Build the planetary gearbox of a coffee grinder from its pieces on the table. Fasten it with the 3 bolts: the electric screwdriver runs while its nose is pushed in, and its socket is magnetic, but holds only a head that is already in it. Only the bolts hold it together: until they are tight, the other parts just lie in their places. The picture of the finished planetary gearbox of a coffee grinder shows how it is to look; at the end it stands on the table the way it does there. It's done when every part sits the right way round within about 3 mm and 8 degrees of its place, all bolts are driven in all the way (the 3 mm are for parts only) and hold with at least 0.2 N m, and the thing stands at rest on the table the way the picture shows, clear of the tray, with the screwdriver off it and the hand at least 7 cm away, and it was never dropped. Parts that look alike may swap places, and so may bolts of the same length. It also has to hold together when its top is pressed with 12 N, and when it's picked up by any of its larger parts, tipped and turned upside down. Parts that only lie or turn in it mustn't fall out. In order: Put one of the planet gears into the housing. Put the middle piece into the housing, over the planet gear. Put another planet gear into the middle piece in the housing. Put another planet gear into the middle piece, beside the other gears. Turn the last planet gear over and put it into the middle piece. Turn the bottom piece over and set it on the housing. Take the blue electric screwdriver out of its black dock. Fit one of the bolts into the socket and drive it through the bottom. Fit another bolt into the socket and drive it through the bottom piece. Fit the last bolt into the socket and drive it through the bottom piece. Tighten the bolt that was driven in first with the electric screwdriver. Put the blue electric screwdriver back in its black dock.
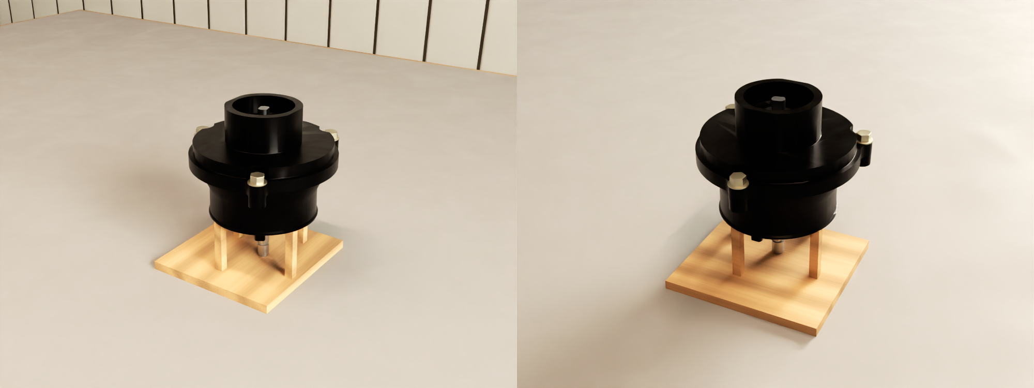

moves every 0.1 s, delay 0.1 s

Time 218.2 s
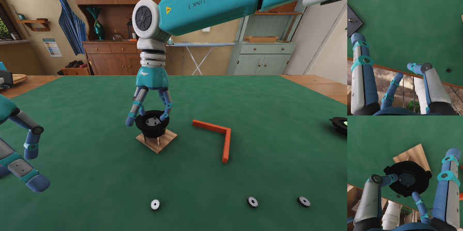C536 R486551319492597477594500465046t500471623i594500610m500531624r404500608e551482296 L439545276500600500544500590017t500515623i593500611m500485623r405500610e370485254 E497535

hold
hold
Ri502500498
hold
hold
Ri502500498
hold
Ri502500498
Ri502500498
hold
Ri502500498
Ri502500498
Ri502500498
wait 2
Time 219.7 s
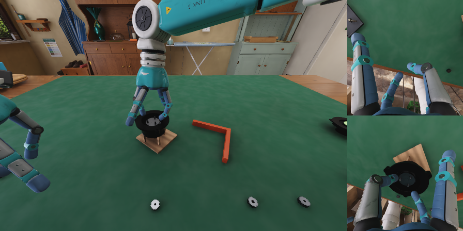C536 R486551319492597477594500465043t500472623i590500614m500528623r404500608e551482296 L439545276500600500544500590017t500515623i593500611m500485623r405500610e370485254 E497535

Ri504500497
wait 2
Ri503500497
Ri503500497
Ri503500497
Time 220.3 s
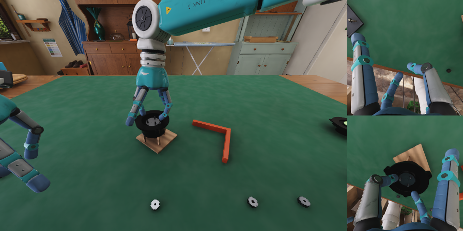C536 R486551319492597477594500465043t500472623i593500611m500528623r404500608e551482296 L439545276500600500544500590017t500515623i593500611m500485623r405500610e370485254 E497535

hold
Ri503500497
Ri503500497
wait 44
L501498499
R501496499 L506500499
R503493498501500500500 L513502499500501500500t500501500m500499500
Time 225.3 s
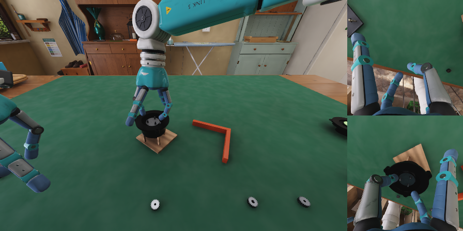C536 R486551319492597477594500466043t500472623i592500612m500528623r404500608e551482296 L439545276500600500544500590017t500515623i593500611m500485623r405500610e370485255 E497535

R511491496501501499500 L524505498500502500500
R520490493502501499500 L534508497500503500500t500503500m500497500
R532492487503501499500 L543511495500503500500t500502500
R542494483504502498500 L547513494500504500500t500503500m500497500
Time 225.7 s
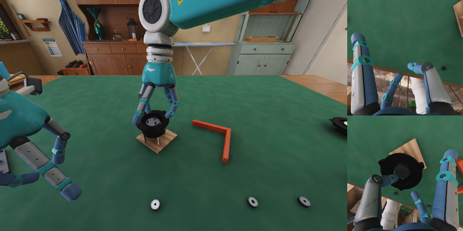C536 R493548317493598480594500465043t500472623i592500612m500528623r404500608e558479298 L451548275500600500547500588021t500517623i593500611m500483623r405500610e378492262 E497535

R546496482504502498500 L548511493500504500500
R546497482504502498500 L547509492501504500500
R546497483504502498500 L546510494501504500500m500499500
R547495485503502498500 L545512496500503500500
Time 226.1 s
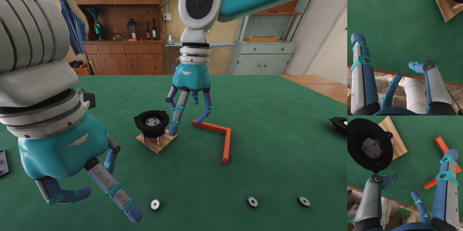C536 R513547310495599487592500461043t500472623i592500612m500528623r404500608e580473299 L472554272500600500552500585025t500520623i593500611m500481623r405500610e397502274 E497535

R548496484503502498500e542485490 L541513497500503500500
R547497483504502498500 L536513498500503500500e536509508
R547496482504502497500e541489483 L525512498
R547495483504501498500 L516509499501501499500
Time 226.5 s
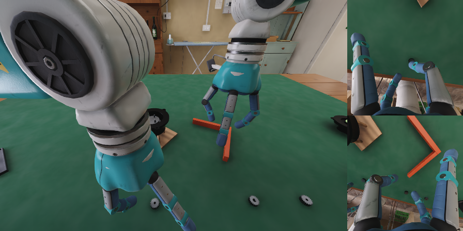C535 R533544305497600493590500457043t500472623i592500612m500528623r404500608e598466295 L487559274499600500557500582026t500520623i593500611m500480623r405500610e414507282 E497535

R544498483503501498500 L507507498
R538496487504502498500 L503500499
R527498490
R516498493501501499500
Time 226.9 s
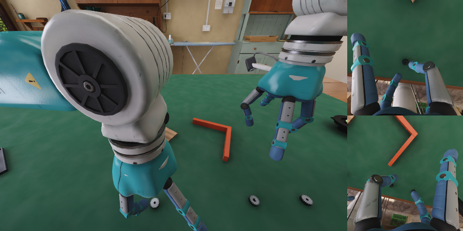C535 R551544298500600499589500455043t500472623i592500612m500528623r404500608e615462286 L491561274500600500558500582026t500520623i593500611m500480623r405500610e419509282 E497535

R507498497 L499499500
hold
hold
hold
hold
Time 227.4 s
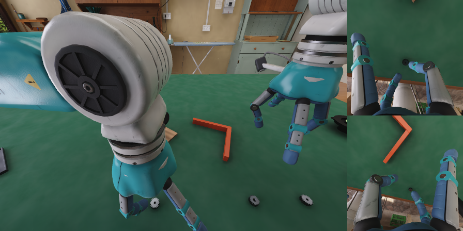C535 R554544297500600500589499454043t500472623i592500612m500528623r404500608e619462283 L490562274500600500558500582026t500520623i593500611m500480623r405500610e418509282 E497535

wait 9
L500499499
L500502498500502500500
L501506498500504500500
L502511498500504500500
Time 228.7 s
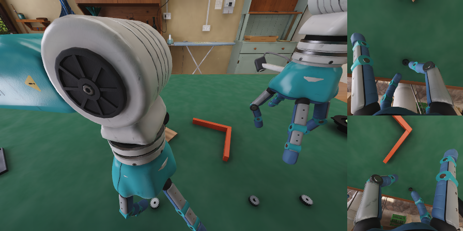C535 R554544298500600500589499454043t500472623i592500612m500528623r404500608e618462283 L490562274500600500559500581026t500520623i593500611m500480623r405500610e418509282 E497535

L502515499500504500500
L501513500
L500510500500501500500
L501506500
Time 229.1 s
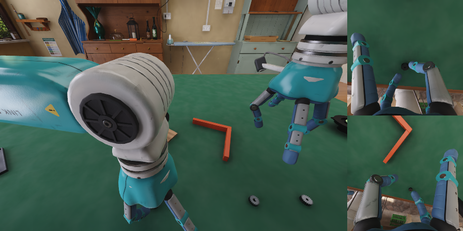C535 R554544298500600500589499454043t500472623i592500612m500528623r404500608e618462283 L491568274500600500563500578026t500520623i593500611m500480623r405500610e419511281 E497535

L501503499
hold
hold
hold
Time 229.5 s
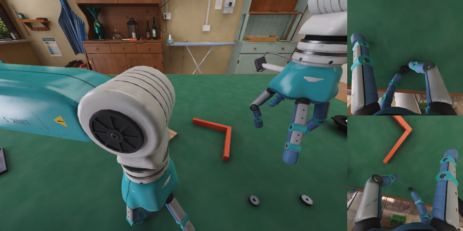C535 R554544298500600500589499454043t500472623i592500612m500528623r404500608e618462283 L491571274500600500563500578026t500520623i593500611m500480623r405500610e419512280 E497535

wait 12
L499498499
L498498499
hold
hold
hold
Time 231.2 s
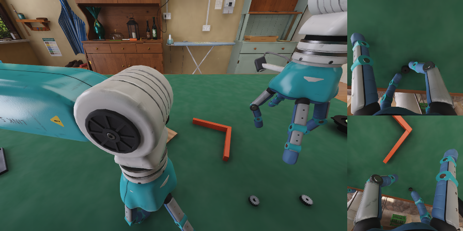C535 R554544298500600500589499454043t500472623i592500612m500528623r404500608e618462283 L491571274500600500563500578026t500520623i593500611m500480623r405500610e419512280 E497535

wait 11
Lt500494500m500505500
hold
Lt500494500m500505500
Lt500494500m500506500
